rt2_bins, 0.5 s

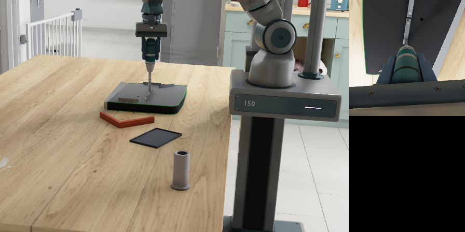R -99 -425 168, 0 0 -100, 23 -97 0, 36. Base. Camera 1964 -151 581, -95 -8 -29, -10 99 4

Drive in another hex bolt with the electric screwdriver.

0 125 129 135 128 128 128 195 128 128 128
